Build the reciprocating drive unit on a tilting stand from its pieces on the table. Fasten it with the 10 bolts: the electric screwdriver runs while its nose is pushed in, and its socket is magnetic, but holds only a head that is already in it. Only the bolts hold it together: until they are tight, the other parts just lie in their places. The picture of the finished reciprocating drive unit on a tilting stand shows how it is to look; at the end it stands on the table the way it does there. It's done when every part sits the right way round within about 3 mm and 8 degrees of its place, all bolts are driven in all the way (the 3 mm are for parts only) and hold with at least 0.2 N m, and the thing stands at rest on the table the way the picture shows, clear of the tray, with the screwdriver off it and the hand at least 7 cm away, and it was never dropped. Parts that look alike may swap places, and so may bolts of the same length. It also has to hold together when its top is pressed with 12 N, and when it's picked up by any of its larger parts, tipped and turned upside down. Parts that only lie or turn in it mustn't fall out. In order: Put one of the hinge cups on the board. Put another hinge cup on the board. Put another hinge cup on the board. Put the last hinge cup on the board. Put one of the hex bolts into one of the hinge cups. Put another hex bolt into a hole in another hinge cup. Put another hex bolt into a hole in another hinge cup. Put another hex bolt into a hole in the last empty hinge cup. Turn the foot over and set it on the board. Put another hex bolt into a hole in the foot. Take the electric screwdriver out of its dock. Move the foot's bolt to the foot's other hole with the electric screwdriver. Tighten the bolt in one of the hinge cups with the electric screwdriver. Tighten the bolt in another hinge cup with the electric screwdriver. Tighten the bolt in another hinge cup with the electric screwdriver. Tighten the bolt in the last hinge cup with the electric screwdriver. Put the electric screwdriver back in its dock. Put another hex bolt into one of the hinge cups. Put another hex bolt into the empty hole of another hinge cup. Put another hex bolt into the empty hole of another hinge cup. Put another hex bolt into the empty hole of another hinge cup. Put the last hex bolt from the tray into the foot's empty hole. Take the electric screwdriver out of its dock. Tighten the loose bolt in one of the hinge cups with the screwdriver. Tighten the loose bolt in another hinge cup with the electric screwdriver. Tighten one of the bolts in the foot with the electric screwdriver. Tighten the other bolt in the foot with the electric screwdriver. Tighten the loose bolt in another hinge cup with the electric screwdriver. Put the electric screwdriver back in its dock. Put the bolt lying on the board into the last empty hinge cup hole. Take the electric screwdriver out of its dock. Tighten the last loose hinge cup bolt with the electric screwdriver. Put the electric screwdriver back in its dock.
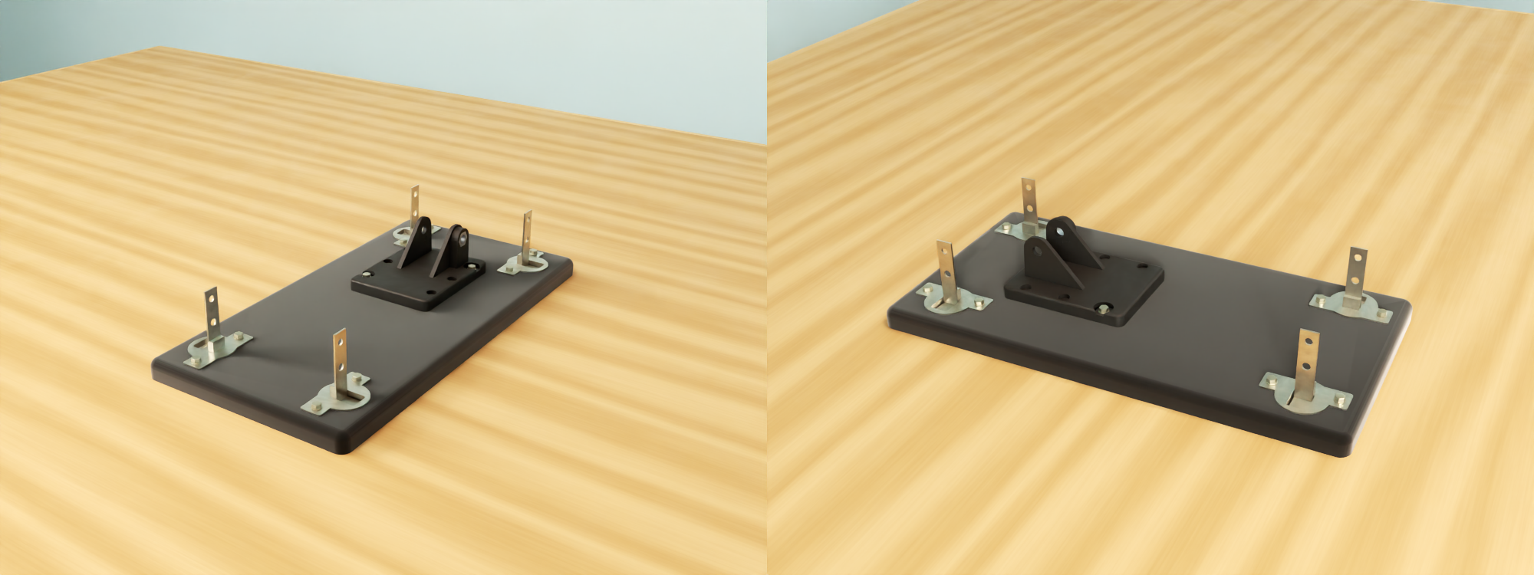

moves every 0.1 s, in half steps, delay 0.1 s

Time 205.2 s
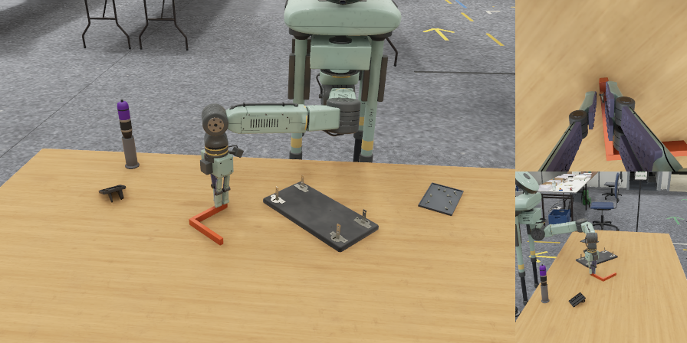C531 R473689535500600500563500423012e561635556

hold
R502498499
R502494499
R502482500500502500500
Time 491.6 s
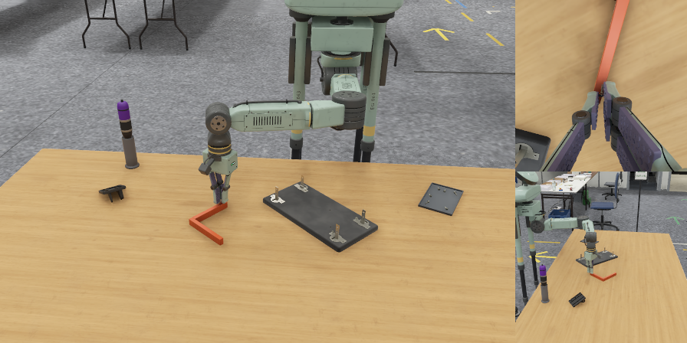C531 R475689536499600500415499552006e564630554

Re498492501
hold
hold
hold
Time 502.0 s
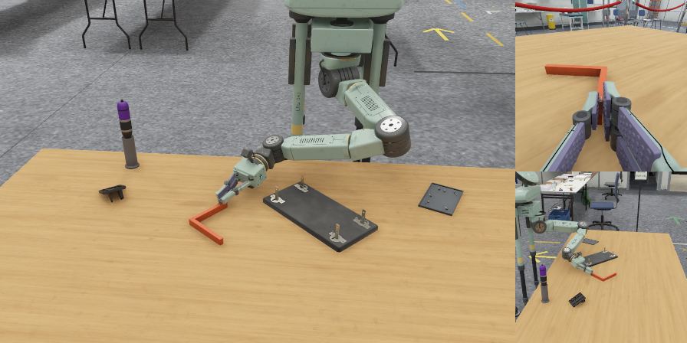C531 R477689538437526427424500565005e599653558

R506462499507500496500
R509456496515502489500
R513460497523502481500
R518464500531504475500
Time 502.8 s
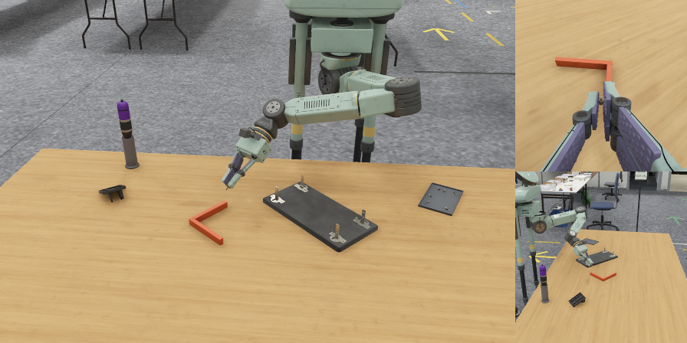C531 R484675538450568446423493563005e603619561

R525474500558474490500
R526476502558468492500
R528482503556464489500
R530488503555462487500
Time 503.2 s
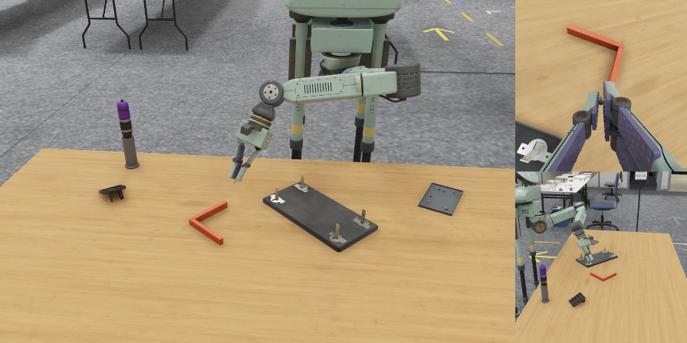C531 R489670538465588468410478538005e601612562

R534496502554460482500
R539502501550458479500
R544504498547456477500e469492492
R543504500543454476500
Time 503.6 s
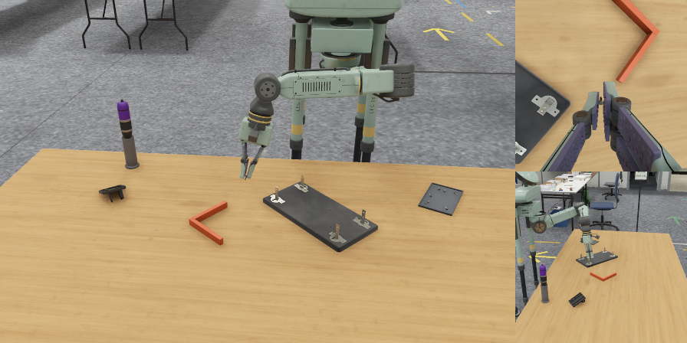C531 R497669538484599494401484503005e596611561

R541504500534454478500
R541502500525454483500e494490501
R542502498513454489500e514500503
R541500500506452493500e528514503
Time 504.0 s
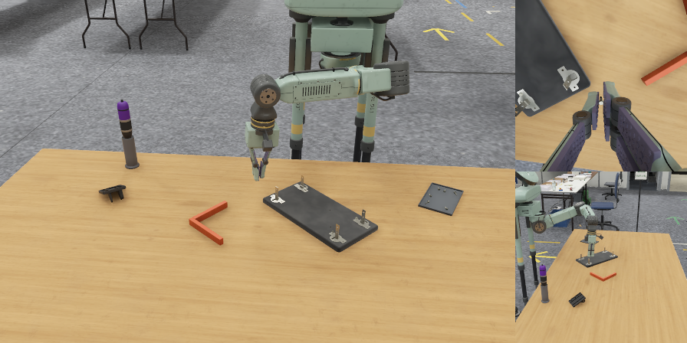C531 R505670538494600506405496469005e595610561

R537504499505452497500
R534508496503452497500
R536510496503452497500
R535512498503452497500e529488515
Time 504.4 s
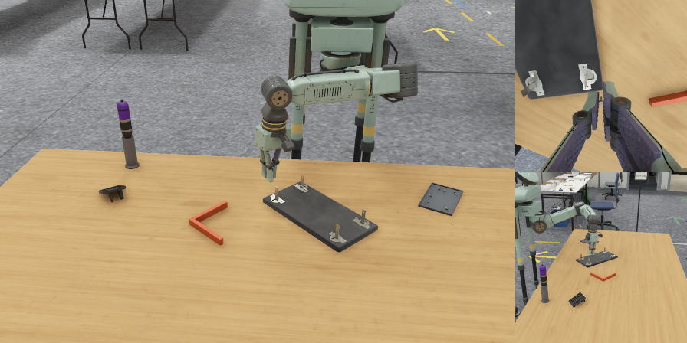C531 R512671537495600506419499442005e601612562

R537514499503452497500
R533516498503454497500
R529522499502460499500e524496512
R520532501502472499500
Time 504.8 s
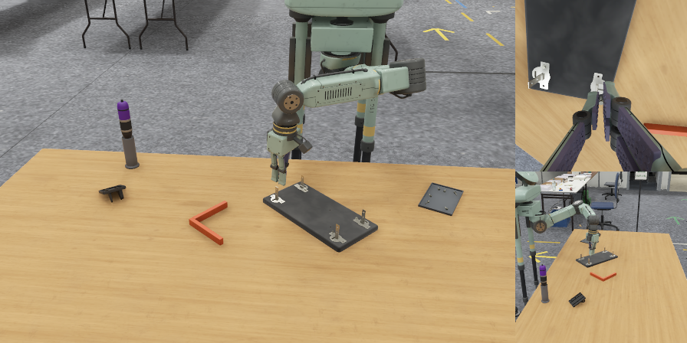C531 R519675537494600506444502417005e607610565

R512540501500484498500
R502546499
R500542498500498500500
R500528500e500508498
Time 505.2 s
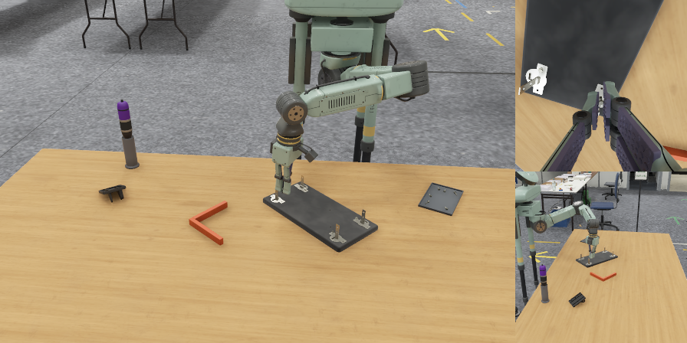C531 R520683537495600506448503415005e608614564

R502512500
hold
hold
hold
hold
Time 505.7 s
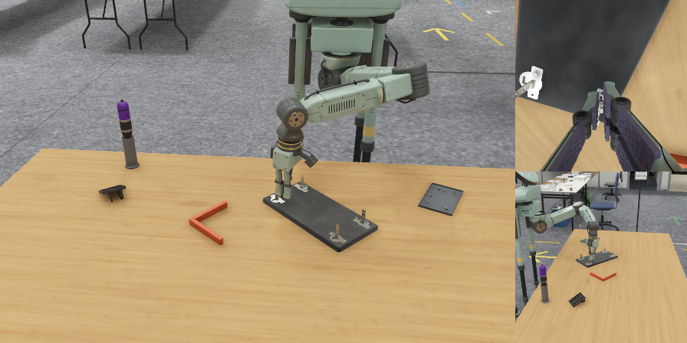C531 R520685537495600506448502415005e608613565

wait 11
R500502498
R500506498
R500512498
R500512498
R500512498
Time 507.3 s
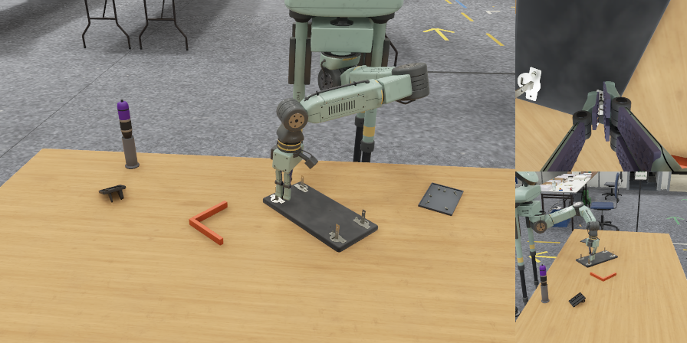C531 R520686536495600506448502415005e608614564

R500510498
R500510500
hold
R500504502
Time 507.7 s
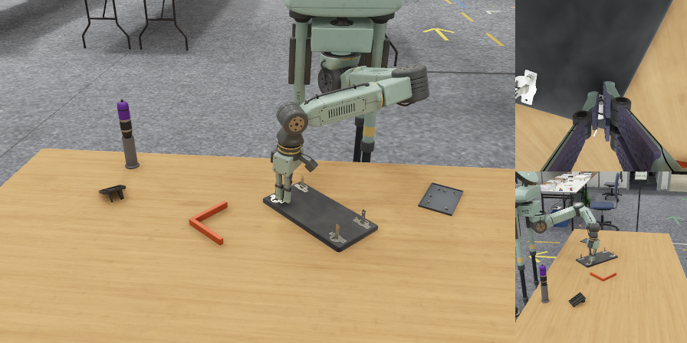C531 R520688536494600506448502415005e608616564

hold
R500500500
hold
hold
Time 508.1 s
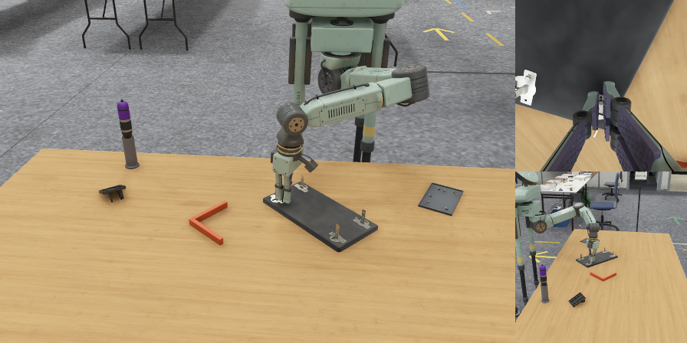C531 R520688536494600506448502415005e608616564

hold
hold
hold
hold
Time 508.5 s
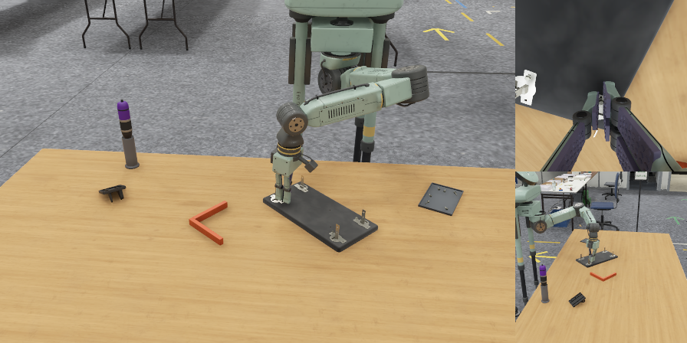C531 R520688536494600506448502415005e608616564

hold
R500502500
hold
hold
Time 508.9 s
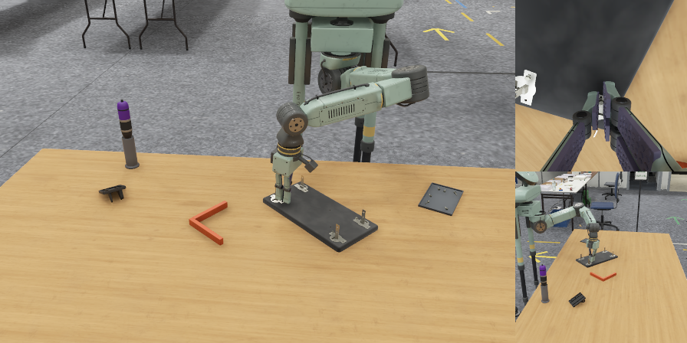C531 R520688536494600506448502415005e608616564

hold
hold
hold
hold
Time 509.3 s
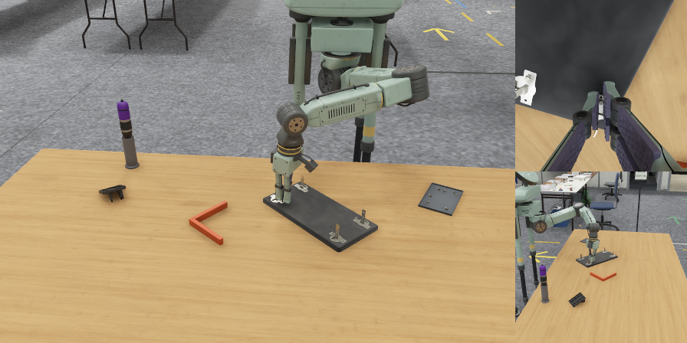C531 R520688536494600506448502415005e608616564

hold
hold
hold
hold
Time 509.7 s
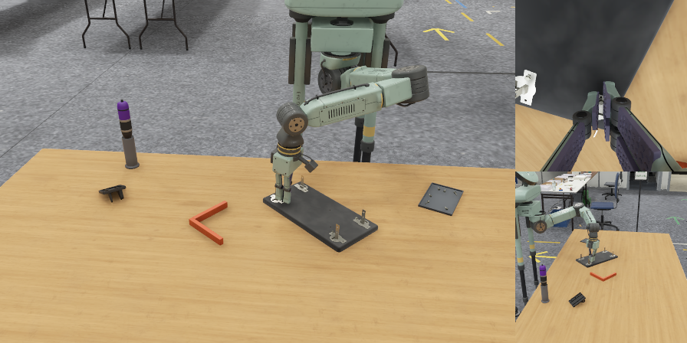C531 R520688536494600506448502415005e608616564

hold
hold
R500504502
hold
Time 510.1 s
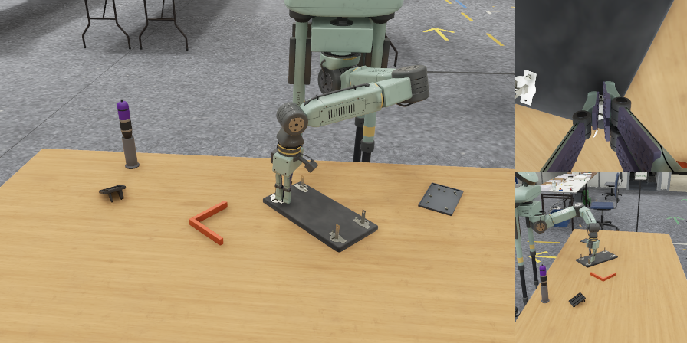C531 R520688536494600506448502415005e608616564

R499502504
hold
hold
hold
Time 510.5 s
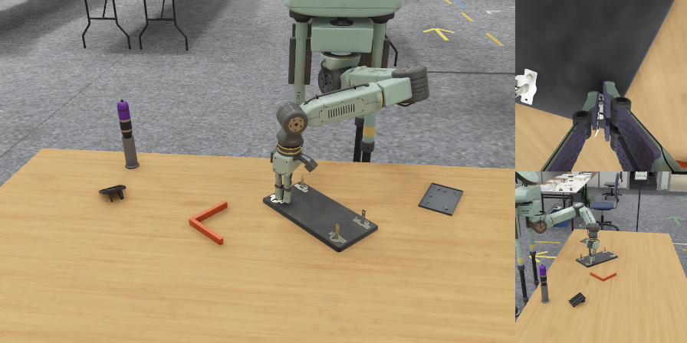C531 R520688537494600506448502415005e608616564

R502502499
hold
R500504498
R499502498
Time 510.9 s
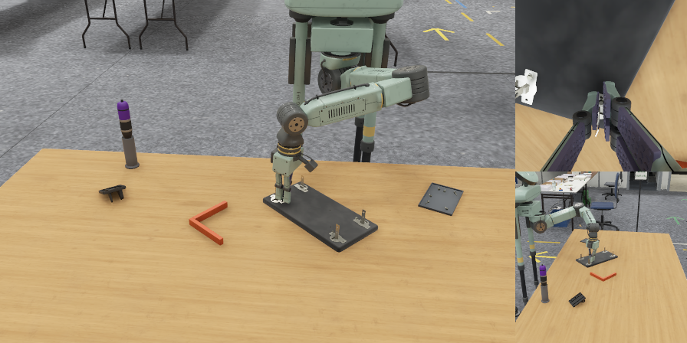C531 R520688537494600506448502415005e608616564

hold
hold
R498504500
R500504500
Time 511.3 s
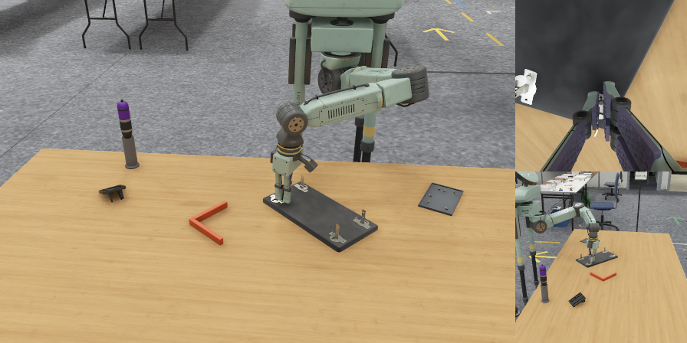C531 R520688537494600506448502415005e608616564

hold
hold
hold
hold
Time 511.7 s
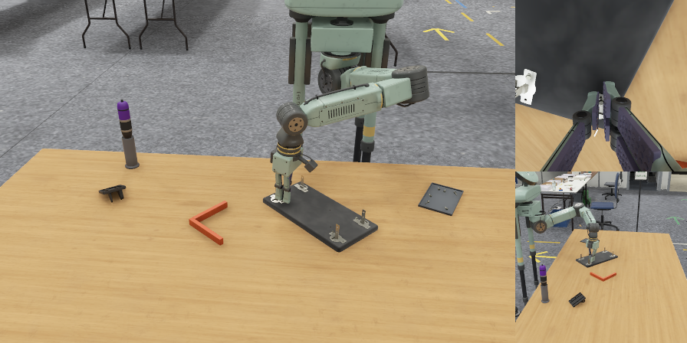C531 R520688537494600506448502415005e608616564

hold
hold
hold
hold
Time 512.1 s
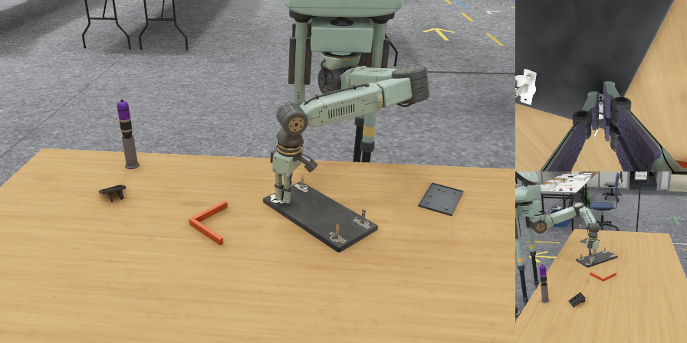C531 R520688537494600506448502415005e608616564

hold
hold
hold
hold
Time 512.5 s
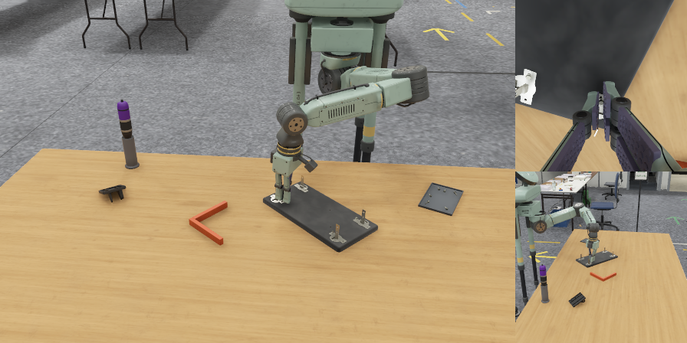C531 R520688537494600506448502415005e608616564

hold
Re488784474
hold
hold
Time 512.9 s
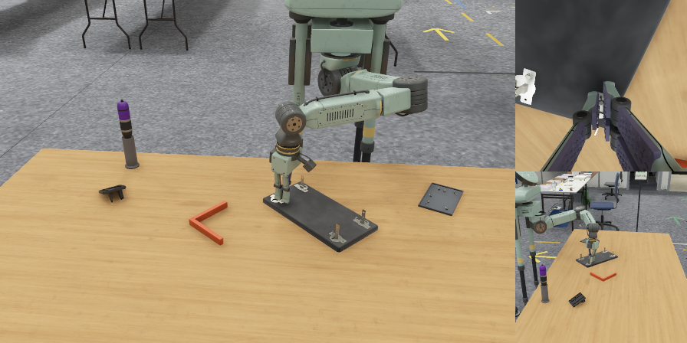C531 R519688537494600506446502416005e608638561

hold
hold
R500504502
hold
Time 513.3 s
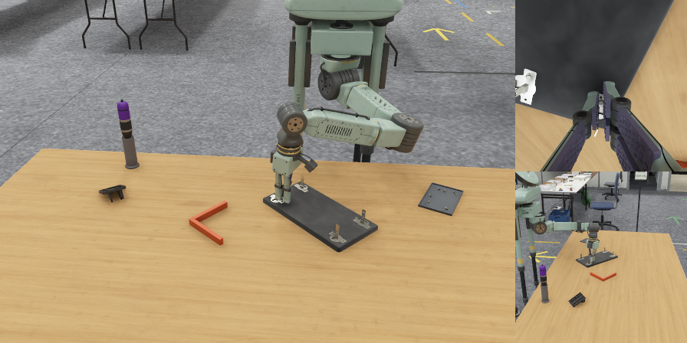C531 R520688537494600506448502415005e607651560

R499502504
R501502502
hold
R502504499
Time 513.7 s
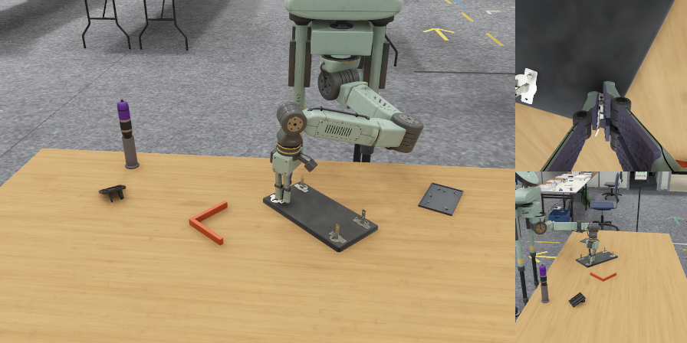C531 R520688537494600506448502415005e607651560

hold
R502502499
R503502497
hold
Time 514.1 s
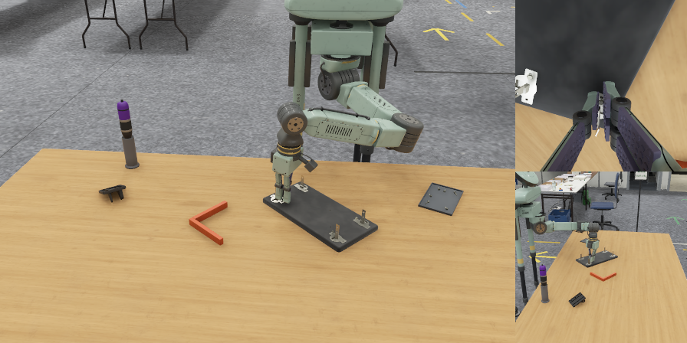C531 R520688537494600506448502415005e607651560

R501502496
hold
R499504498
R499502498
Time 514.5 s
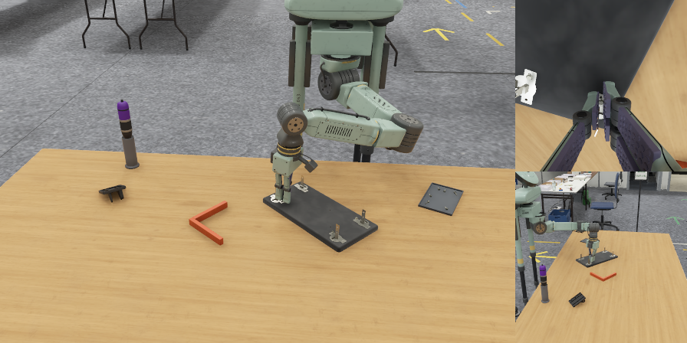C531 R520688537494600506448502415005e607651560

hold
R498502500
hold
R500504502
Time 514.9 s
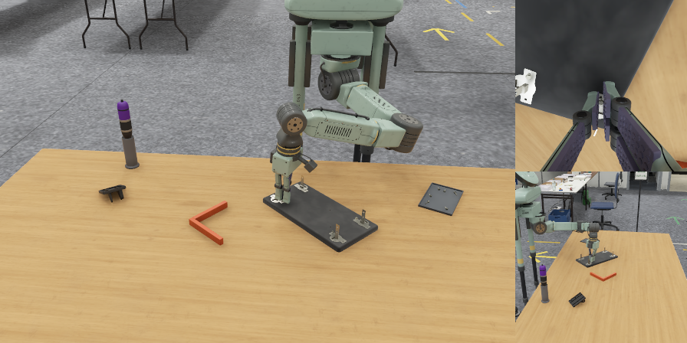C531 R520688536495600506448502415005e606651560

R502504500
hold
R502504500
hold
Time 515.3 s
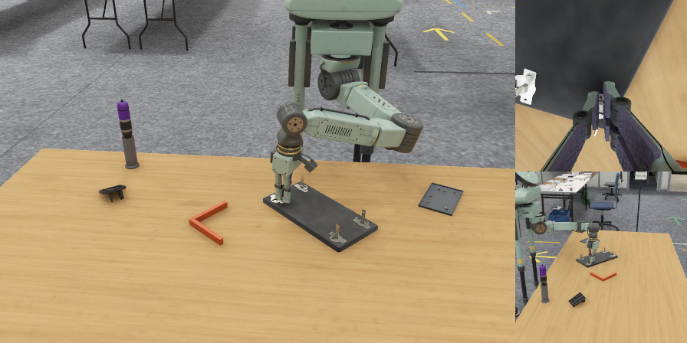C531 R520688537494600506448502415005e607651560

hold
hold
hold
hold
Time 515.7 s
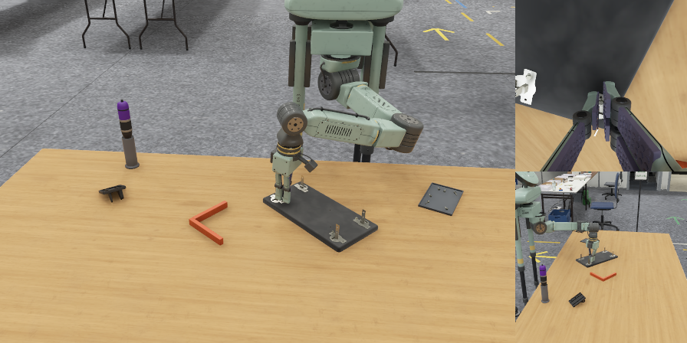C531 R520688537494600506448502415005e607651560

hold
hold
hold
hold
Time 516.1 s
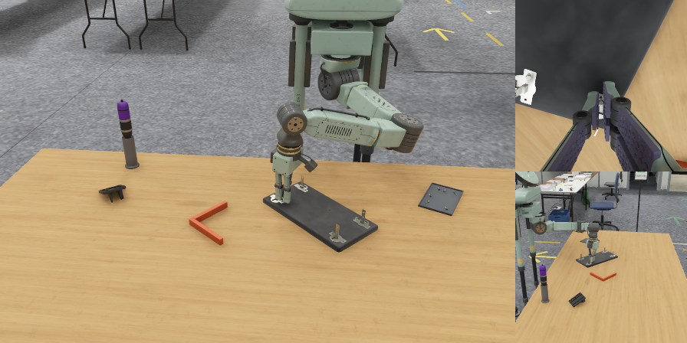C531 R520688537494600506448502415005e607651560

hold
hold
Re445628505
hold
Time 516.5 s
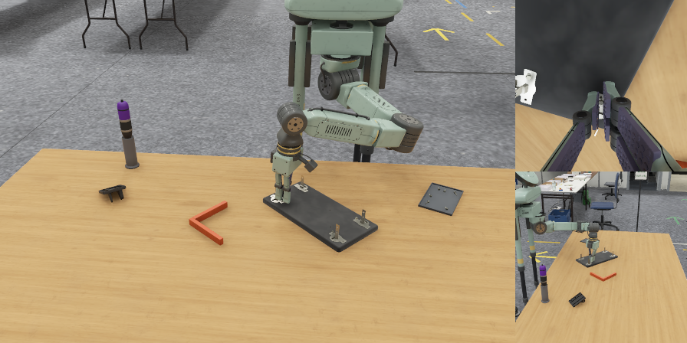C531 R520688537493600506447502415005e604658560

hold
hold
R502498500e502490499
R502492500e507480498
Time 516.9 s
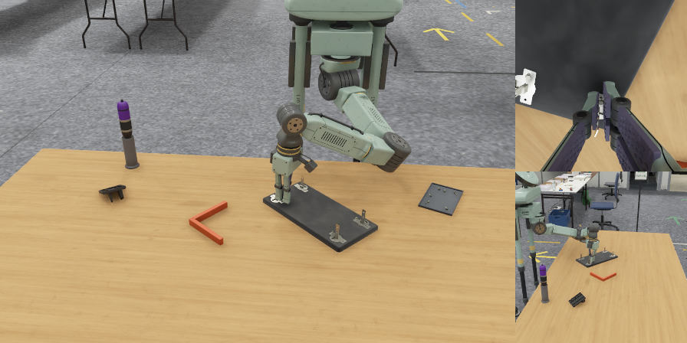C531 R520688537494600506448502415005e600667561

R500486500e507472496
R500484500e507470496
R500488500e509474496
R500494500e509478498
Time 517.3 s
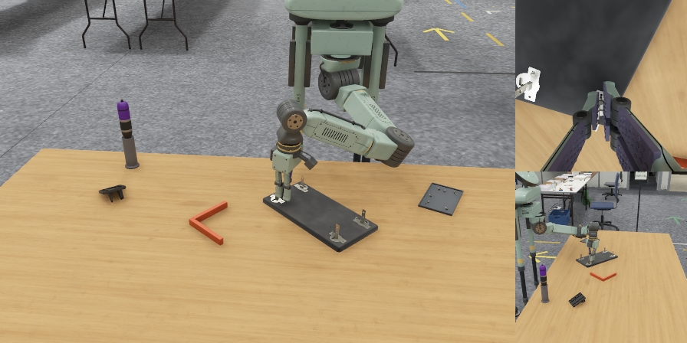C531 R520686537495600506448502415005e602661560

hold
hold
hold
hold
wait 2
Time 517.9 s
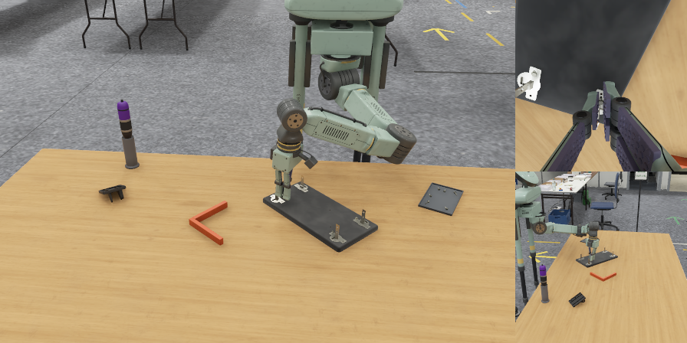C531 R520686537495600506448502415005e602660560

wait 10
R500502500
R500506500e506490499
R500510498e510484500
R502510499e512482501
R502508500e510484502
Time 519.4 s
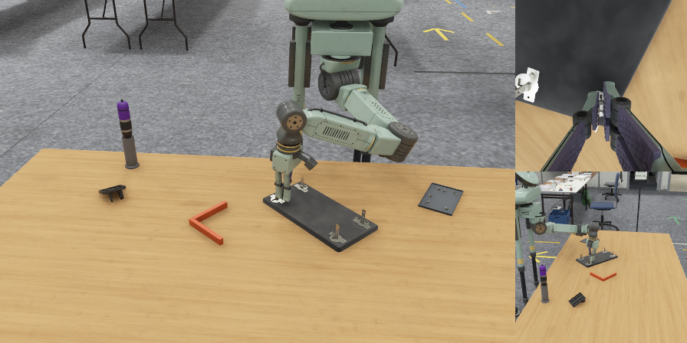C531 R520687537495600506448502415005e604657560

R502508500e510484500
Re508480500
R500504500e506482499
Re498504500
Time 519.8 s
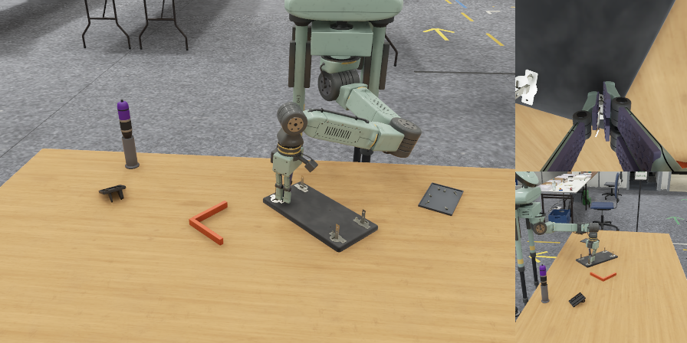C531 R520688537495600506448502415005e606654560

hold
hold
hold
hold
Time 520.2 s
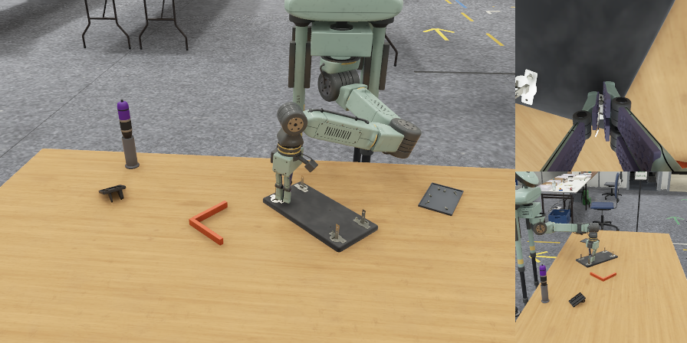C531 R521688537495600506448502415005e605655560

hold
hold
Re502492500
R500502500
Re504488501
